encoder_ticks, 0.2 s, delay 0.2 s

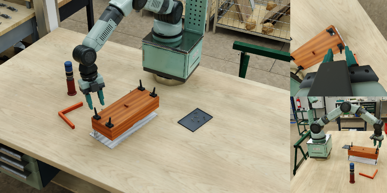R joints 2 53 -10 73 23 57 -77, 603 -66 201, 4 19 -98, 83 -56 -7, 40. Camera 1664 733 1239, -70 -38 -61, -47 88 0
2069,2647,1931,2873,2314,2694,1176,40

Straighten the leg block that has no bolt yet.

2023,2688,1865,2799,2260,2787,1302,40
